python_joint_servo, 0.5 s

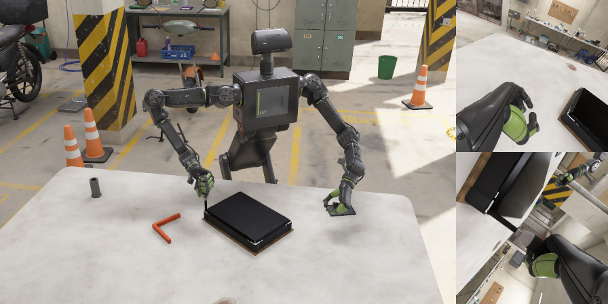R joints 30 98 -80 120 -74 -43 63, 426 -450 170, 86 -50 -13, 49 87 -8, 0, tips 35 63 103, 20 37 69, 6 35 69, -9 32 64, -22 32 60. L joints 43 23 -44 72 75 -46 33, 586 27 89, -17 -78 -61, -98 11 14, 2, tips 17 -35 106, 18 -59 108, 7 -44 74, -9 -40 66, -21 -39 59. Torso joints 415. Base. Camera 1859 -812 1147, -84 28 -47, 32 95 -1
right.servo_j([0.520, 1.703, -1.392, 2.096, -1.290, -0.752, 1.108])
right.gripper.move(0.000)
right.move_thumb(0.035, 0.063, 0.103)
right.move_index(0.020, 0.037, 0.069)
right.move_middle(0.006, 0.035, 0.069)
right.move_ring(-0.009, 0.032, 0.064)
right.move_little(-0.022, 0.032, 0.060)
left.servo_j([0.747, 0.409, -0.771, 1.264, 1.302, -0.798, 0.576])
left.gripper.move(0.002)
left.move_thumb(0.017, -0.035, 0.106)
left.move_index(0.018, -0.059, 0.108)
left.move_middle(0.007, -0.044, 0.074)
left.move_ring(-0.009, -0.040, 0.066)
left.move_little(-0.021, -0.039, 0.059)
torso.move(0.415)
base.move(0.000, 0.000, 0.000)

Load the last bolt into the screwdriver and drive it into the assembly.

right.servo_j([0.517, 1.693, -1.398, 2.087, -1.295, -0.765, 1.099])
right.move_thumb(0.035, 0.065, 0.102)
right.move_index(0.020, 0.045, 0.058)
right.move_middle(0.005, 0.047, 0.059)
right.move_ring(-0.010, 0.041, 0.049)
right.move_little(-0.021, 0.041, 0.052)
left.servo_j([0.749, 0.408, -0.771, 1.266, 1.300, -0.800, 0.579])
left.move_index(0.018, -0.060, 0.108)
left.move_ring(-0.009, -0.040, 0.067)
torso.move(0.414)
